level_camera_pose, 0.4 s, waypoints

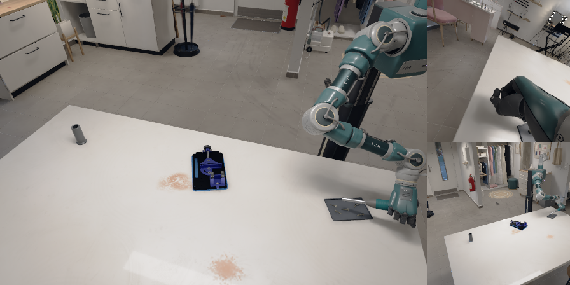R 651 834 523, 21 97 -14, -47 -2 -88, 0, tips 35 65 102, 20 40 65, 6 37 68, -9 30 66, -21 28 65. Base. Camera 886, 0 66 75, 100 0 0
R663709381521597486453498412000t500500500i500500500m500500500r500500500l500500500 B500500500

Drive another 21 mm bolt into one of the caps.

R662715379518597482452493412000t499501500i500506491m499505487r498511486l498512482
